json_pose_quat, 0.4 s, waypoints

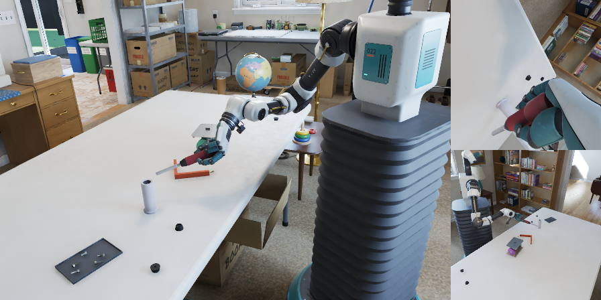R 476 -366 135, 83 -42 -38, 23 86 -45, 23, tips 16 31 124, 24 68 125, 7 70 125, -10 43 56, -22 42 51. Base. Camera 1040 605 682, -51 -74 -43, -81 58 -4
{"arm": {"position": [0.476, -0.366, 0.135], "rotation": [0.492, -0.018, 0.831, -0.260], "gripper": 0.023, "thumb": [0.016, 0.031, 0.124], "index": [0.024, 0.068, 0.125], "middle": [0.007, 0.070, 0.125], "ring": [-0.010, 0.043, 0.056], "little": [-0.022, 0.042, 0.051]}, "base": [0.000, 0.000, 0.000]}

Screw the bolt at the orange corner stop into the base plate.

{"arm": {"position": [0.434, -0.343, 0.114], "rotation": [0.516, -0.142, 0.803, -0.263], "gripper": 0.009, "thumb": [0.016, 0.050, 0.118], "index": [0.022, 0.061, 0.123], "middle": [0.007, 0.059, 0.121], "ring": [-0.010, 0.042, 0.056], "little": [-0.021, 0.042, 0.051]}}
